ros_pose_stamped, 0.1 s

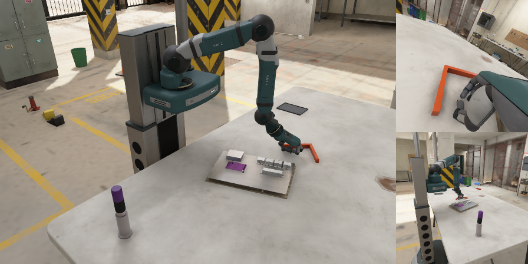R 449 285 3, -6 27 -96, 98 21 0, 1, tips 17 35 106, 18 59 108, 6 43 74. Base. Camera 968 -932 815, -58 66 -48, 77 64 -4
pose: {position: {x: 0.4485, y: 0.2847, z: 0.0028}, orientation: {x: -0.622, y: -0.770, z: -0.088, w: 0.112}}
gripper: {position: 0.0011}
thumb: {thumb_x: 0.0172, thumb_y: 0.0349, thumb_z: 0.1064}
index: {index_x: 0.0183, index_y: 0.0588, index_z: 0.1078}
middle: {middle_x: 0.0064, middle_y: 0.0434, middle_z: 0.0743}
base: {forward: 0.0000, left: 0.0000, turn_left: 0.000}

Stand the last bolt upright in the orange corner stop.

pose: {position: {x: 0.4479, y: 0.2847, z: -0.0044}, orientation: {x: -0.621, y: -0.770, z: -0.089, w: 0.112}}
gripper: {position: 0.0007}
thumb: {thumb_x: 0.0172, thumb_y: 0.0350, thumb_z: 0.1063}
index: {index_x: 0.0182, index_y: 0.0588, index_z: 0.1079}
middle: {middle_x: 0.0063, middle_y: 0.0434, middle_z: 0.0740}
